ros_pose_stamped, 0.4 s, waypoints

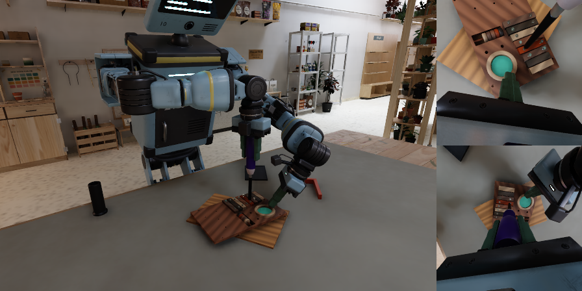R 470 32 199, -2 2 -100, 95 30 -1, 34. L 533 72 44, -34 -41 -84, -76 64 -1, 0. Base. Camera 1022 -445 472, -80 51 -31, 55 83 -3
right_pose: {position: {x: 0.4696, y: 0.0322, z: 0.1990}, orientation: {x: -0.592, y: -0.806, z: -0.004, w: 0.013}}
right_gripper: {position: 0.0342}
left_pose: {position: {x: 0.5334, y: 0.0723, z: 0.0435}, orientation: {x: 0.404, y: -0.871, z: 0.120, w: 0.252}}
left_gripper: {position: 0.0000}
base: {forward: 0.0000, left: 0.0000, turn_left: 0.000}

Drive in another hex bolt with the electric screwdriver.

right_pose: {position: {x: 0.4537, y: 0.0286, z: 0.2013}, orientation: {x: -0.700, y: -0.714, z: -0.007, w: 0.011}}
right_gripper: {position: 0.0202}
left_pose: {position: {x: 0.5316, y: 0.0740, z: 0.0337}, orientation: {x: 0.408, y: -0.871, z: 0.113, w: 0.249}}
left_gripper: {position: 0.0002}
base: {forward: 0.0003, left: 0.0004, turn_left: 0.000}
